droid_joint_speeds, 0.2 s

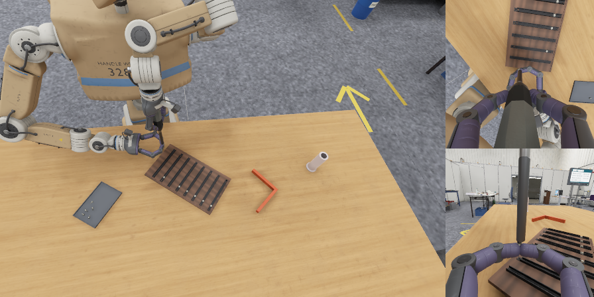R joints 30 39 -77 112 4 6 125, 324 22 844, 31 95 -4, 95 -31 0, 0, tips 0 -7 130, 0 6 131. L joints 134 -6 -102 92 -70 41 -29, 323 16 992, -1 0 -100, 76 -65 -1, 23, tips 0 19 145, 0 -20 146. Torso joints 417. Base. Camera 794 -9 1637, -42 27 -86, 35 93 12

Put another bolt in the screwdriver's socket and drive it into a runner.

[0.00, 0.01, 0.01, 0.02, -0.01, -0.01, 0.01, 1.00, 0.000, 0.000, 0.000, 0.000, 0.000, 0.000, 0.00, 0.00, 0.00, 0.00, 0.00, 0.00, 0.00, 0.94, 0.000, 0.000, 0.000, 0.000, 0.000, 0.000, 0.000, 0.000, 0.000, 0.00]
